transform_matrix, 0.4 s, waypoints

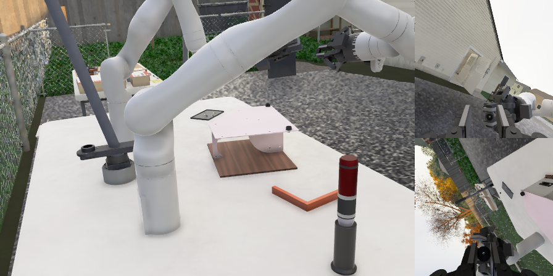R 626 -145 341, -17 97 -16, -47 -23 -85, 16. L 573 -50 356, 79 -58 21, -59 -62 51, 32. Camera -79 -1207 510, 28 91 -32, 95 -31 -6
right matrix: 0.866 -0.470 -0.172 0.626 0.070 -0.227 0.971 -0.145 -0.496 -0.853 -0.164 0.341; gripper: 0.016
left matrix: 0.169 -0.588 0.791 0.573 0.528 -0.623 -0.577 -0.050 0.832 0.515 0.206 0.356; gripper: 0.032

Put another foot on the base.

right matrix: 0.828 -0.526 -0.195 0.626 0.107 -0.194 0.975 -0.135 -0.551 -0.828 -0.104 0.351; gripper: 0.000
left matrix: 0.166 -0.610 0.775 0.574 0.563 -0.587 -0.582 -0.054 0.810 0.533 0.246 0.360
